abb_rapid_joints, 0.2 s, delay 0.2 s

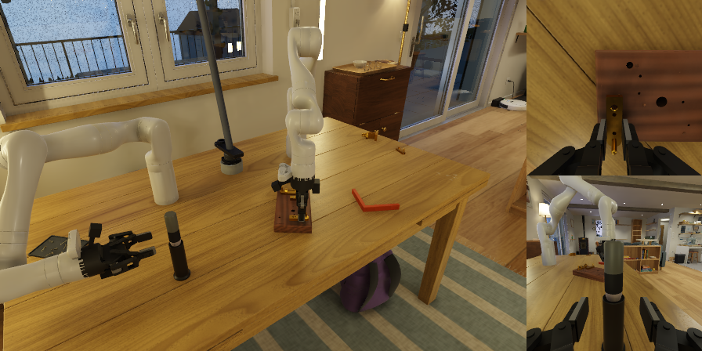R joints -63 78 -20 66 -40 106 142, 466 -509 140, 17 99 1, 99 -17 1, 60. L joints 38 50 -1 75 1 55 91, 518 -30 66, 0 0 -100, -77 63 -1, 17. Camera 1186 -616 687, -73 49 -48, 57 82 -3
T_ROB_R: MoveAbsJ [-63.3,78.2,-19.9,66.2,-39.9,106.1,142.4], vmax, fine, tool0;
T_ROB_R: g_MoveTo 60.4;
T_ROB_L: MoveAbsJ [37.7,50.2,-0.6,74.8,0.5,54.7,90.9], vmax, fine, tool0;
T_ROB_L: g_MoveTo 17.0;

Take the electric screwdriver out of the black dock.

T_ROB_R: MoveAbsJ [-62.3,77.0,-20.7,71.6,-40.3,101.7,144.4], vmax, fine, tool0;
T_ROB_L: MoveAbsJ [37.7,50.8,-0.6,74.8,0.6,54.1,90.9], vmax, fine, tool0;
T_ROB_L: g_MoveTo 9.0;
